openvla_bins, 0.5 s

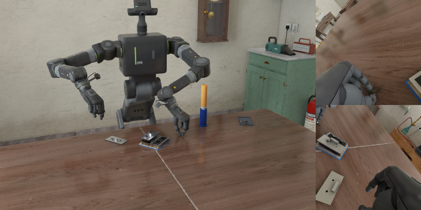R -290 54 1436, 3 94 33, 76 20 -62, 18, tips 15 24 125, 15 69 125, 6 44 74, -9 40 66, -21 39 60. L 121 147 1561, 2 94 33, -84 -16 52, 0, tips 15 -37 125, 16 -59 125, 7 -44 71, -9 -41 62, -21 -39 57. Base. Camera 671, -2 -94 -33

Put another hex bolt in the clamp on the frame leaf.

128 128 128 128 128 128 47 128 128 128 128 128 128 128 128 128 128 128 128 128 128 128 123 106 123 139 151 129 1 128 128 128 128 128 128 128 128 128 128 128 128 128 128 128 128 128 128
